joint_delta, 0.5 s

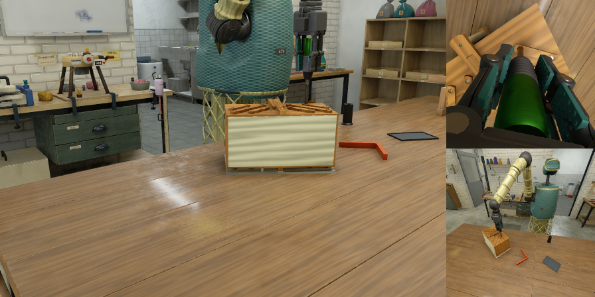R joints 146 -2 -20 102 18 -49 53, 730 -374 293, -1 3 -100, 99 16 -1, 29. Torso joints 627. Base. Camera 1552 -1230 387, -79 54 -29, 56 83 -1

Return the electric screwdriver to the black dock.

R553495569556447513382472 B500500500
